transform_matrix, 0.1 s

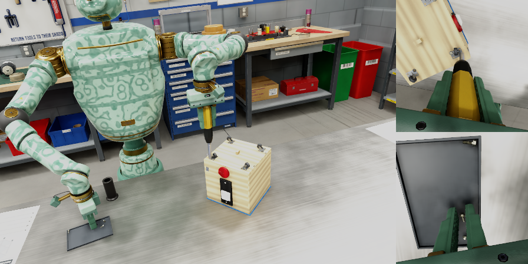R 489 -182 16, 1 0 -100, -95 -31 0, 11. L 494 265 317, -1 0 -100, 1 -100 0, 28. Base. Camera 1318 51 730, -87 19 -46, 26 96 -9
right matrix: 0.307 -0.952 0.006 0.489 -0.952 -0.307 -0.002 -0.182 0.004 -0.005 -1.000 0.016; gripper: 0.011
left matrix: 1.000 0.005 -0.008 0.494 0.005 -1.000 -0.004 0.265 -0.008 0.004 -1.000 0.317; gripper: 0.028
base: 0.000 0.000 0.000

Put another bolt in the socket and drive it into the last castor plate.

right matrix: 0.308 -0.951 0.005 0.489 -0.951 -0.308 -0.002 -0.181 0.004 -0.004 -1.000 0.018
left matrix: 1.000 0.004 -0.010 0.494 0.004 -1.000 -0.005 0.265 -0.010 0.005 -1.000 0.312; gripper: 0.000
